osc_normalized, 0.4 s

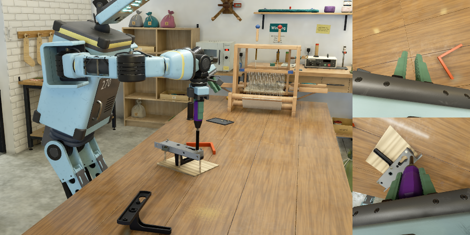R 536 -136 253, 1 0 -100, 50 -86 0, 34. L 538 351 275, 57 0 -82, -41 -86 -29, 17. Base. Camera 831 -1681 637, -24 94 -24, 97 24 1

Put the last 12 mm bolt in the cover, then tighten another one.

[-0.009, -0.002, -0.008, 0.000, 0.000, 0.000, 1.00, 0.000, 0.000, 0.000, 0.000, 0.000, 0.000, 0.69, 0.000, 0.000, 0.000]
